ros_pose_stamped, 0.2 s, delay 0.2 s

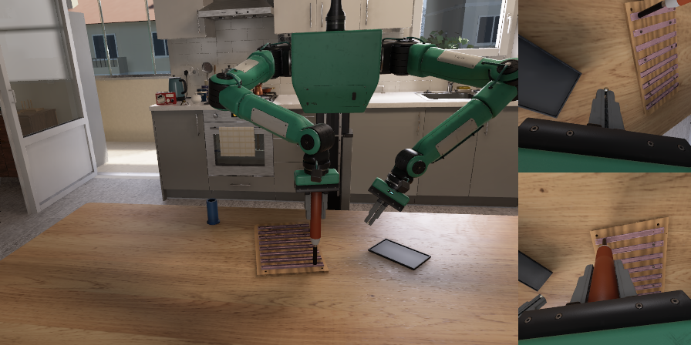R 672 -53 168, -1 -1 -100, 21 -98 0, 29. L 533 106 89, 16 -54 -83, -28 -83 48, 2. Base. Camera 1617 -32 606, -93 -17 -32, -17 99 -4
right_pose: {position: {x: 0.6719, y: -0.0533, z: 0.1678}, orientation: {x: 0.995, y: 0.104, z: -0.005, w: 0.003}}
right_gripper: {position: 0.0292}
left_pose: {position: {x: 0.5332, y: 0.1058, z: 0.0890}, orientation: {x: 0.949, y: -0.113, z: 0.117, w: 0.269}}
left_gripper: {position: 0.0018}
base: {forward: 0.0000, left: 0.0000, turn_left: 0.000}

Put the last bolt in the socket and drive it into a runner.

right_pose: {position: {x: 0.6720, y: -0.0534, z: 0.1635}, orientation: {x: 0.995, y: 0.104, z: -0.003, w: 0.002}}
right_gripper: {position: 0.0000}
left_pose: {position: {x: 0.5272, y: 0.0858, z: 0.0871}, orientation: {x: 0.857, y: -0.315, z: 0.246, w: 0.326}}
left_gripper: {position: 0.0000}
base: {forward: 0.0000, left: -0.0001, turn_left: 0.000}
